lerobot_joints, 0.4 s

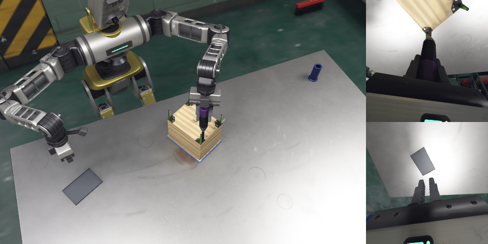R joints 100 64 -79 91 -85 110 -62, 439 -370 1051, -1 0 -100, 100 0 -1, 12. L joints 98 32 -77 79 90 -91 10, 557 131 1067, 25 -19 -95, 62 79 1, 34. Torso joints 376. Base. Camera 1176 -326 2148, -49 29 -82, 52 85 -1
{"right_j1.pos": 100.1, "right_j2.pos": 64.2, "right_j3.pos": -78.8, "right_j4.pos": 91.4, "right_j5.pos": -84.7, "right_j6.pos": 110.2, "right_j7.pos": -61.6, "right_grip.pos": 11, "left_j1.pos": 98.2, "left_j2.pos": 31.7, "left_j3.pos": -76.7, "left_j4.pos": 79.0, "left_j5.pos": 90.1, "left_j6.pos": -90.5, "left_j7.pos": 9.8, "left_grip.pos": 31, "t1.pos": 375.8, "forward.pos": 0.0, "left.pos": 0.0, "turn_left.pos": 0.0}

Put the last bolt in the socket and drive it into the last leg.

{"right_j1.pos": 100.1, "right_j2.pos": 64.1, "right_j3.pos": -78.8, "right_j4.pos": 91.3, "right_j5.pos": -84.7, "right_j6.pos": 110.2, "right_j7.pos": -61.6, "right_grip.pos": 11, "left_j1.pos": 98.2, "left_j2.pos": 31.6, "left_j3.pos": -76.6, "left_j4.pos": 78.6, "left_j5.pos": 90.4, "left_j6.pos": -90.6, "left_j7.pos": 9.3, "left_grip.pos": 21, "t1.pos": 375.5, "forward.pos": -0.1, "left.pos": 0.0, "turn_left.pos": 0.0}
